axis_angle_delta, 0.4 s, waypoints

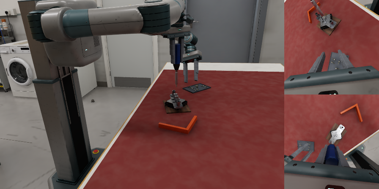R 536 103 231, 0 0 -100, -74 -67 0, 34. L 598 272 76, 8 -56 -82, -87 37 -33, 56. Base. Camera 672 -957 488, -28 88 -38, 96 27 -6

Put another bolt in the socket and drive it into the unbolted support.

right position: -2.7 -5.2 -1.3; rotation: -0.01 0.02 -1.00 21.5; gripper: 2.4
left position: 0.9 2.2 -1.0; rotation: 0.80 -0.35 -0.49 27.9
base: 0.0 0.0 0.0
